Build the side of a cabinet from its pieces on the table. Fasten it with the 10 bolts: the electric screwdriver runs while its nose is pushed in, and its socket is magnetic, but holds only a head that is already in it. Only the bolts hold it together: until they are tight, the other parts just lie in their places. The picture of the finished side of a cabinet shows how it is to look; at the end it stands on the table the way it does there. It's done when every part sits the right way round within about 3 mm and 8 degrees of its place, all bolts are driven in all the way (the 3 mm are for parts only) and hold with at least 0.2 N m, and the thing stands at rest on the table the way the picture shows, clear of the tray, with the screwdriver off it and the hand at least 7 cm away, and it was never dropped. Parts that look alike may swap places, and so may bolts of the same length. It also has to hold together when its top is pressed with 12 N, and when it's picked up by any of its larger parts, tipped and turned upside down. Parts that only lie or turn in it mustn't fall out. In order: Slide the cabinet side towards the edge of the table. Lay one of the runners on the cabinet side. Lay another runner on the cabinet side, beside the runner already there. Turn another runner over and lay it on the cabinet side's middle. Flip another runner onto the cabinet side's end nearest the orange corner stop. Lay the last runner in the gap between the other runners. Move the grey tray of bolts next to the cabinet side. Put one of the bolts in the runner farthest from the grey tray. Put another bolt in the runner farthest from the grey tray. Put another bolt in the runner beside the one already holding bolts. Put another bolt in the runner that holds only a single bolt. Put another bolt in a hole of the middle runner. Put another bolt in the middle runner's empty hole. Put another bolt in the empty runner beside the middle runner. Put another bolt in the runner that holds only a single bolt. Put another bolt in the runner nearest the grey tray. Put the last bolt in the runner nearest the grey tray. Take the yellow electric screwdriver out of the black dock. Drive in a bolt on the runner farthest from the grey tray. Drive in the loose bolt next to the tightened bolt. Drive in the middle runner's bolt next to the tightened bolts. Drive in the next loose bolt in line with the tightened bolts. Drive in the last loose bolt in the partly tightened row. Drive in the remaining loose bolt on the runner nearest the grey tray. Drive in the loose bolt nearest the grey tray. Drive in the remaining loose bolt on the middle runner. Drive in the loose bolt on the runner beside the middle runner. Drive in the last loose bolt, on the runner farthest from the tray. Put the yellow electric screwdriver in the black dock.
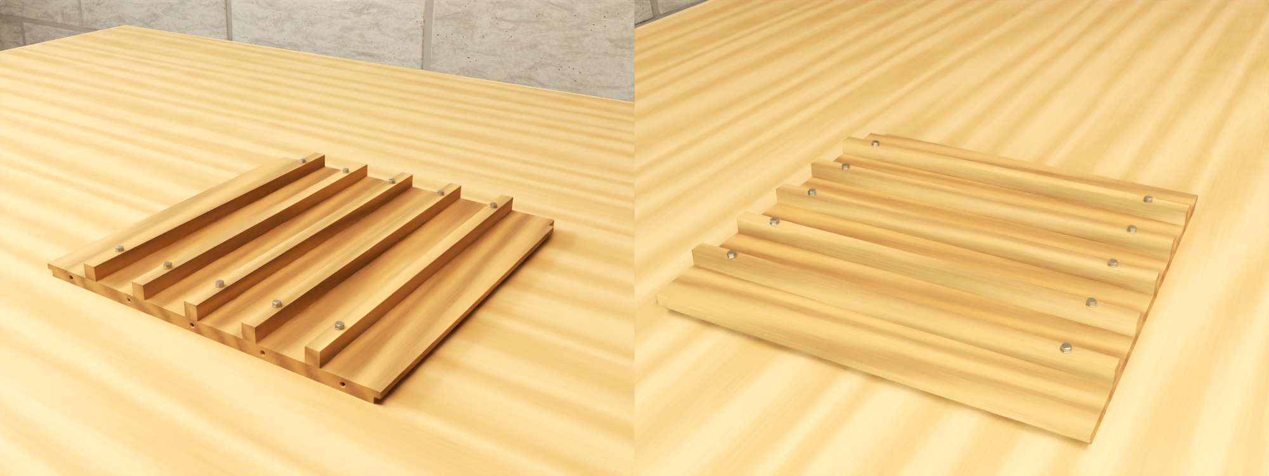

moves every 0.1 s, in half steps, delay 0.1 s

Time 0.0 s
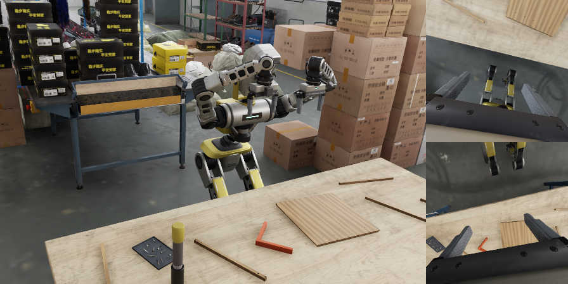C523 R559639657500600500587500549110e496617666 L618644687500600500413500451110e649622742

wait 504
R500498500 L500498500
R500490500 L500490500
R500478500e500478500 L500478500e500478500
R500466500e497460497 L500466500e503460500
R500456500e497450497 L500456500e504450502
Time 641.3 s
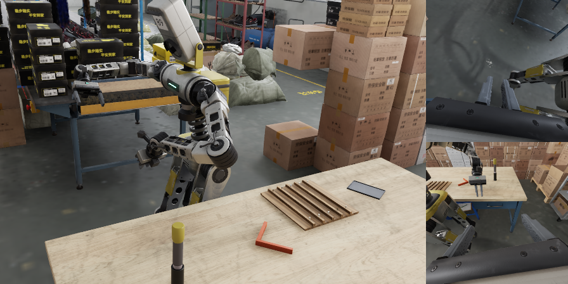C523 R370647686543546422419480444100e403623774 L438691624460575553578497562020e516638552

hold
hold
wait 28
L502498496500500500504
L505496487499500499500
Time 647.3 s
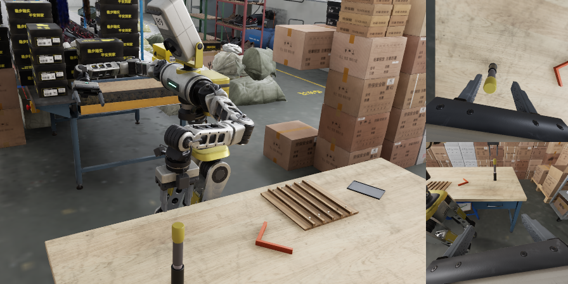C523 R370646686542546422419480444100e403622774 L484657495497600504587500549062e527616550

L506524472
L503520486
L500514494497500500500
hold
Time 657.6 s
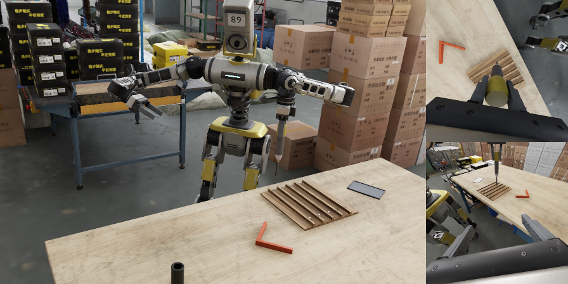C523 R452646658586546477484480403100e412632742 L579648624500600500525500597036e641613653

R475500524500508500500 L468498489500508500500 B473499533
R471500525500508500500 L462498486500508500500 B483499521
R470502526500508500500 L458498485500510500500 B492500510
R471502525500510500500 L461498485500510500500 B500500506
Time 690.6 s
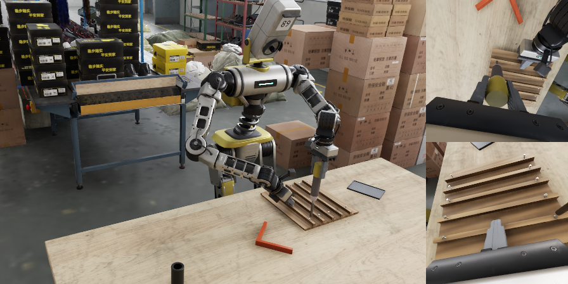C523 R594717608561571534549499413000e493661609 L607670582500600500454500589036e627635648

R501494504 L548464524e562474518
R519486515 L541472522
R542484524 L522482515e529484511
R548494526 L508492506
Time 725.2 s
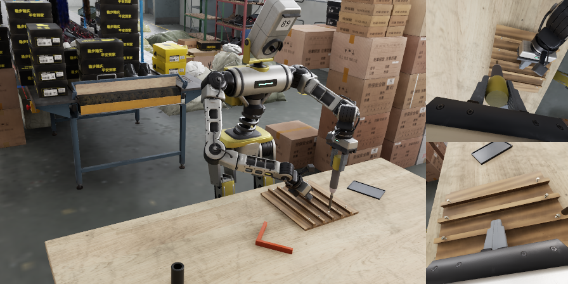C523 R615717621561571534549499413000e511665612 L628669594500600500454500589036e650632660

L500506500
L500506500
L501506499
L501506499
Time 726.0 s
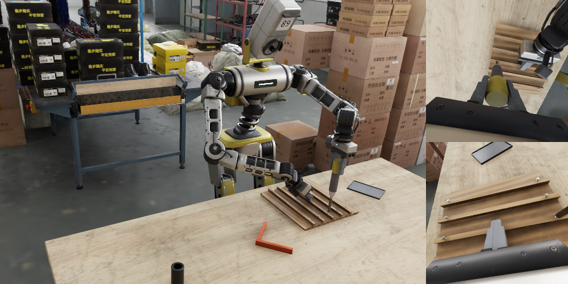C523 R615717621561571534549499413000e511665612 L627672594500600500454500589036e650634660

L501510499
L501510499
L500510500
L500512500
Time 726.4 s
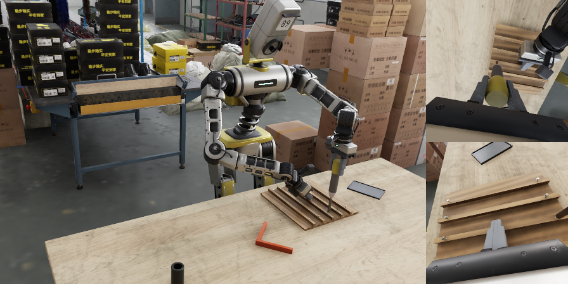C523 R615717621561571534549499413000e511665612 L627673594500600500454500589036e649634660

hold
L503512500
L503514500
hold
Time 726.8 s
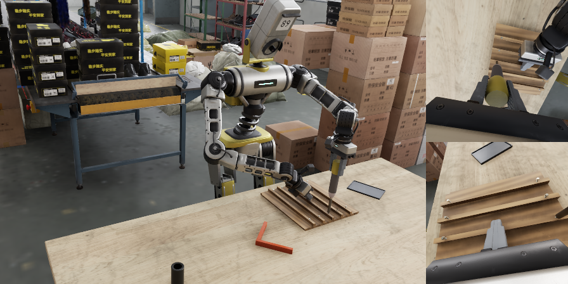C523 R615717621561571534549499413000e511665612 L627673594500600500454500589036e649635660

hold
L500514500
hold
hold
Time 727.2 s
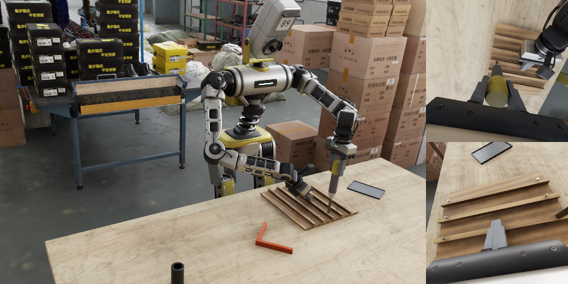C523 R615717621561571534549499413000e511665612 L627673594500600500454500589036e649635660

L503516500
hold
hold
hold
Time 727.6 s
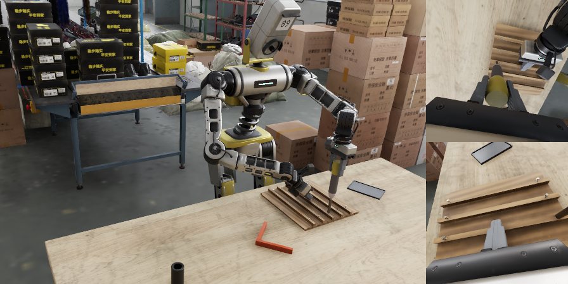C523 R615717621561571534549499413000e511665612 L627674594500600500454500589036e649635660

hold
hold
hold
L500516500
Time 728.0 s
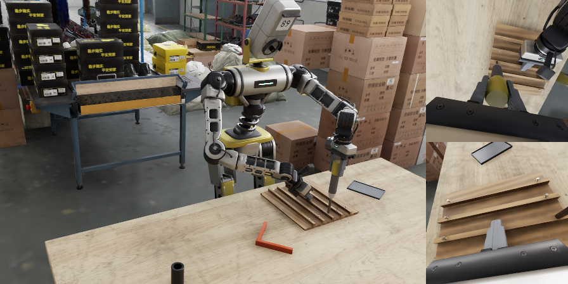C523 R615717621561571534549499413000e511665612 L627674594500600500454500589036e649635660

hold
hold
hold
hold
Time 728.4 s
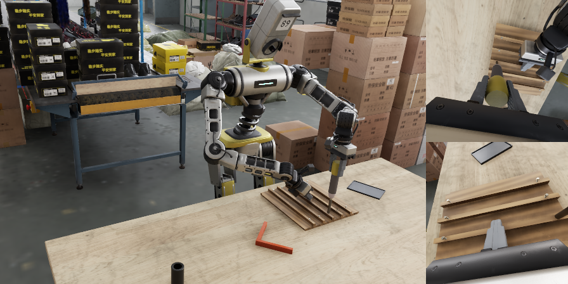C523 R615717621561571534549499413000e511665612 L627674594500600500454500589036e649635660

hold
hold
L503516500
hold
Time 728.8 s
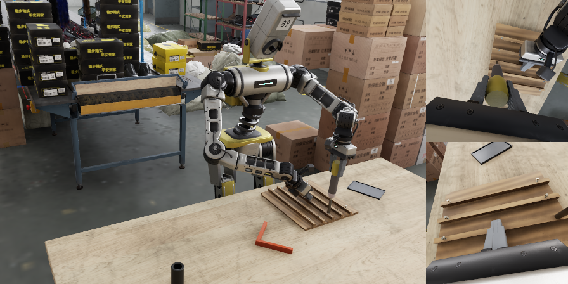C523 R615717621561571534549499413000e511665612 L627674594500600500454500589036e649635660

hold
hold
hold
L500516500
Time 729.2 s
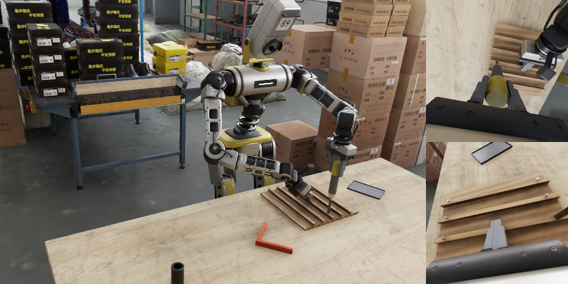C523 R615717621561571534549499413000e511665612 L627674594500600500454500589036e649635660

hold
hold
L503516500
hold
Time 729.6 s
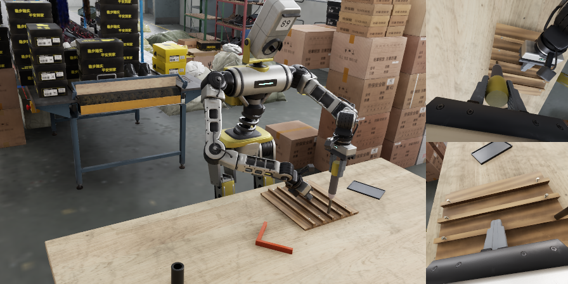C523 R615717621561571534549499413000e511665612 L627674594500600500454500589036e649635660

hold
L500516500
hold
hold
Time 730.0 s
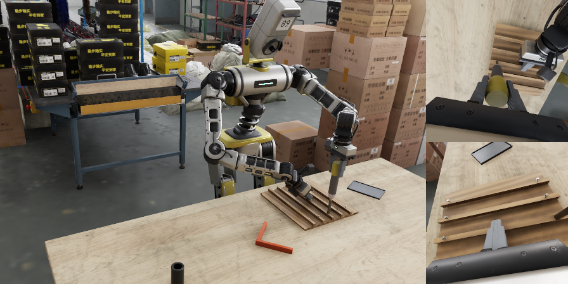C523 R615717621561571534549499413000e511665612 L627675594500600500454500589036e649635660

L503516500
hold
L503518500
hold
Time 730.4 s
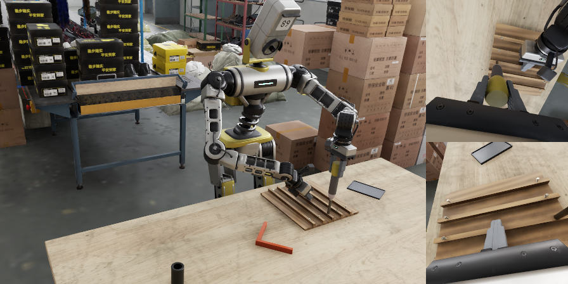C523 R615717621561571534549499413000e511665612 L627675594500600500454500589036e649636660

hold
L500516500
hold
hold
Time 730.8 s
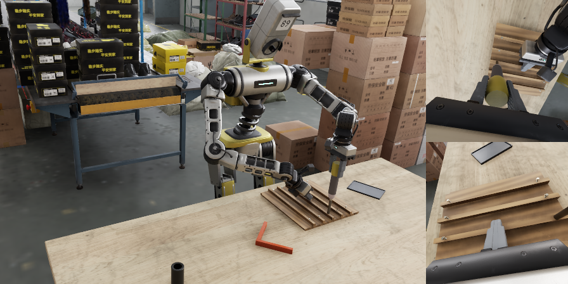C523 R615717621561571534549499413000e511665612 L627675594500600500454500589036e649636660

hold
hold
hold
hold
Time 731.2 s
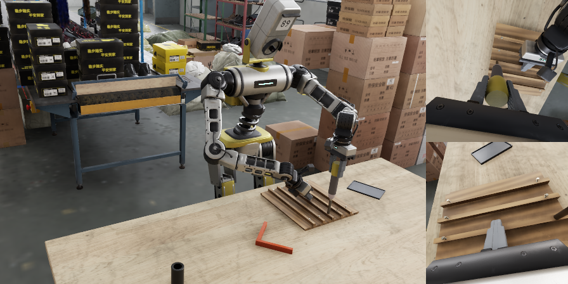C523 R615717621561571534549499413000e511665612 L627675594500600500454500589036e649636660

hold
Le460558502
hold
L503518500
hold
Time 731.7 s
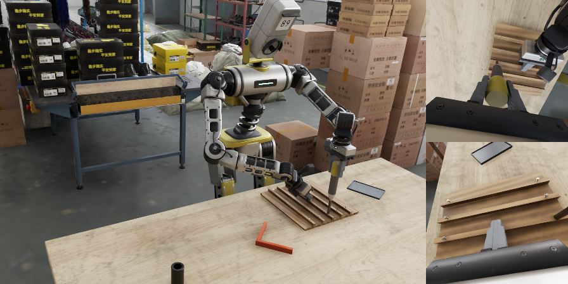C523 R615717621562571534549499413000e511665612 L627675594500600500454500589036e644642660

L503516500
L501510501
L501504501e508496503
L501492499e514482500
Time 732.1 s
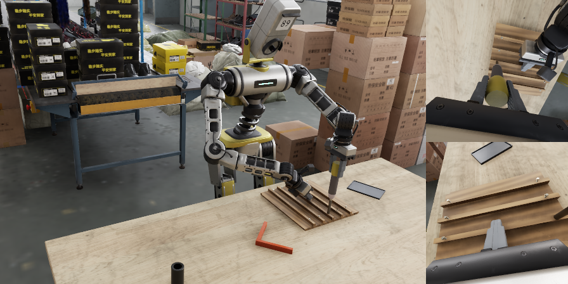C523 R615717621561571534549499413000e511665612 L627675594500600500454500589036e644642660

L504480499e517472498
L514468503e523466500
R497510500 L525454509e531460506
R500504500 L538454519e542458518
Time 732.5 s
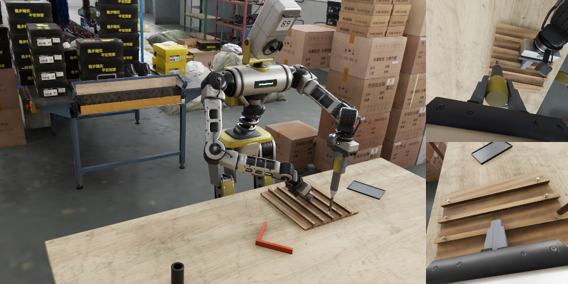C523 R615717621561571534549499413000e511665612 L629669594500600500454500589036e648637660

R504494504 L545458526e548458526
R524486513 L536468523e536466523
R543482522 L521482513
R546496522
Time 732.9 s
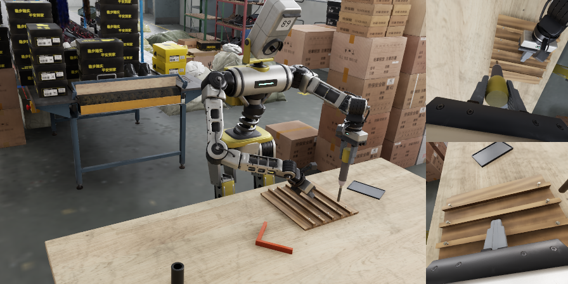C523 R619715623561572534549500413000e513665612 L637662599500600500454500589036e657629665

R538512519 L501498501
R521516510
R507516504
R499512501 L500498500
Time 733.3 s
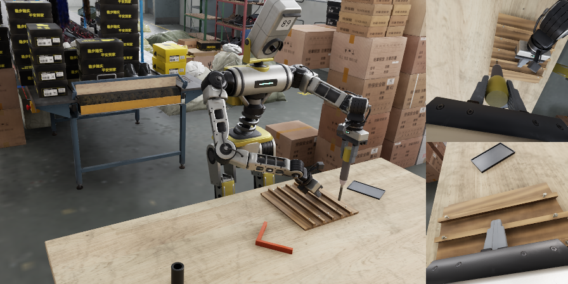C523 R625717626561572534549500413000e521665614 L638662599500600500454500589036e658628665

R499512501
hold
hold
hold
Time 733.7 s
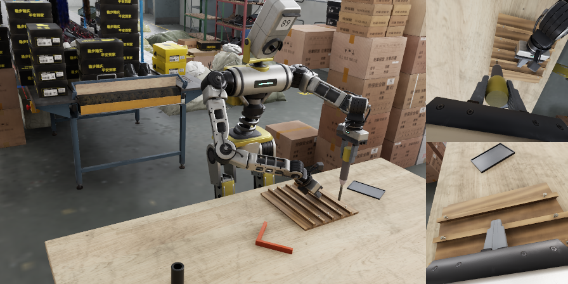C523 R626717626561571534549499413000e521666615 L638662600500600500454500589036e658628665

hold
hold
hold
hold
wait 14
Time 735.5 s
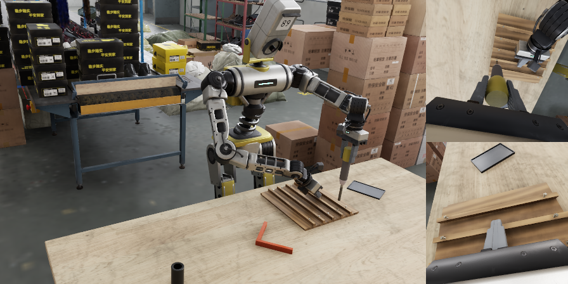C523 R626717626561571534549499413000e521666615 L638662600500600500454500589036e658628665

hold
hold
hold
hold
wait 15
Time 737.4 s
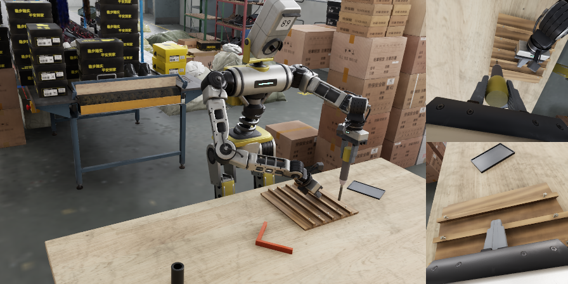C523 R626717626561571534549499413000e521666615 L638662600500600500454500589036e658628665

hold
hold
hold
hold
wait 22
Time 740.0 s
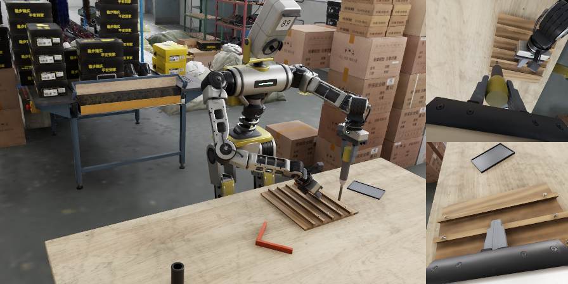C523 R626717626561571534549499413000e521666615 L638662600500600500454500589036e658628665

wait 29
L503506500
L503516500
L501522501
L501524501
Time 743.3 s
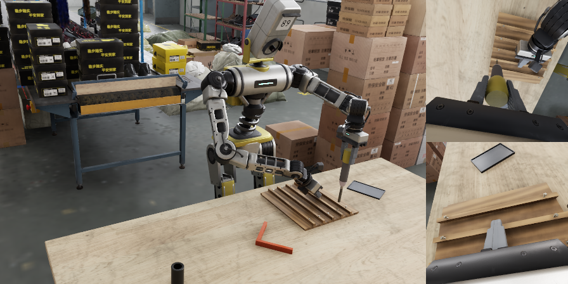C523 R626717626561571534549499413000e521666615 L638664600500600500454500589036e658629666

L501522501
L500518500
L500512500
L501508499
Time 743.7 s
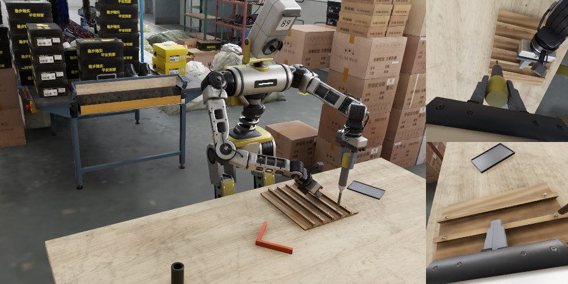C523 R626717626561571534549499413000e521666615 L638669600500600500454500589036e658631667

L501506499
L500506500
L500506500
L500506500
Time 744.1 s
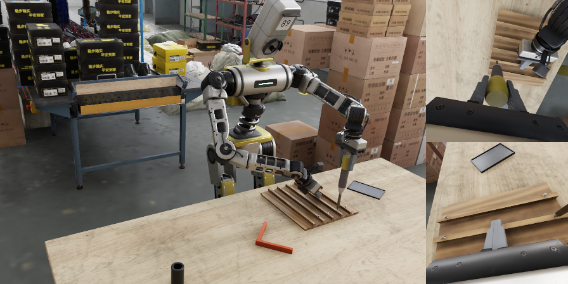C523 R626717626561571534549499413000e521666615 L638671600500600500454500589036e658632667

L501508499
L501508499
L500508500
L500510500
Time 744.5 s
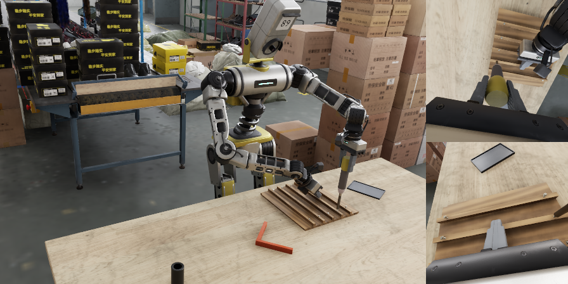C523 R626717626561571534549499413000e521666615 L638672600500600500454500589036e657633667

L501510499
L501512499
hold
L501512501
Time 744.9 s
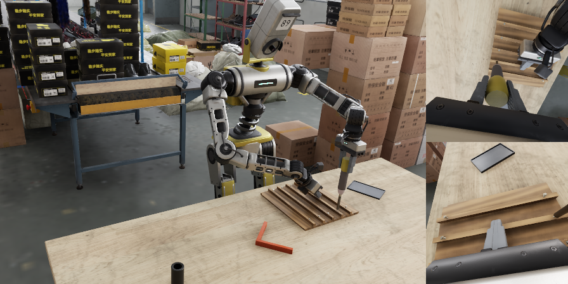C523 R626717626561571534549499413000e521666615 L638673600500600500454500589036e657633667

L501512501
hold
L501512499
L501514499
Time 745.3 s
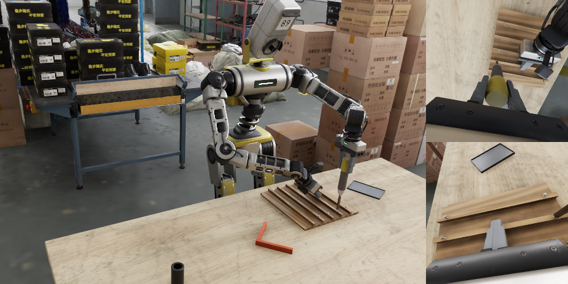C523 R626717626561571534549499413000e521666615 L638673600500600500454500589036e657634667

hold
R497512503 L501512501
L501514501
hold
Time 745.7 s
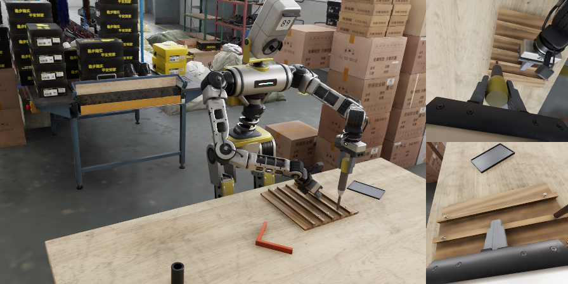C523 R626717626561571534549499413000e521666615 L638673600500600500454500589036e657634667

hold
hold
L501514501
hold
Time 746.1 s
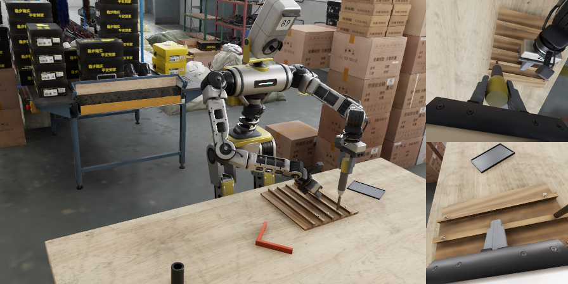C523 R626717626562571534549499413000e521666615 L638674600500600500454500589036e657634667

L503514500
hold
L501514501
hold
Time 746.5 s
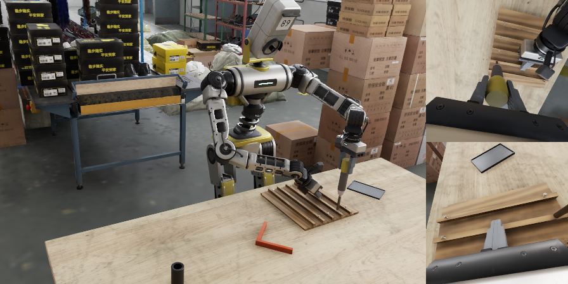C523 R626717626562571534549499413000e521666615 L638674600500600500454500589036e657634667

L501514501
hold
L503516500
hold
